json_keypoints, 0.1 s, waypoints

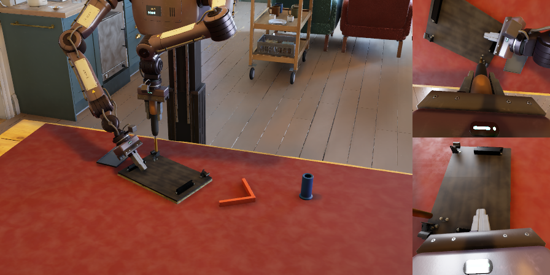R 441 15 31, 12 64 -76, 99 -17 1, 0. L 344 33 208, 2 0 -100, 0 -100 0, 34. Base. Camera 1922 746 1007, -85 -27 -46, -30 95 -1
{"right": {"points": [427.4, -61.6, 121.6, 431.5, 16.9, 30.5, 451.3, 13.5, 30.6]}, "left": {"points": [341.7, 33.1, 327.7, 344.2, 6.3, 207.7, 344.0, 60.3, 207.7]}, "base": [0.0, 0.0, 0.000]}

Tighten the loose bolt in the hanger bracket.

{"right": {"points": [427.4, -61.1, 118.2, 431.4, 16.9, 26.6, 451.1, 13.4, 26.6]}, "left": {"points": [341.4, 34.4, 329.0, 343.7, 23.5, 209.1, 343.5, 43.6, 208.9]}, "base": [-0.2, -0.3, 0.000]}
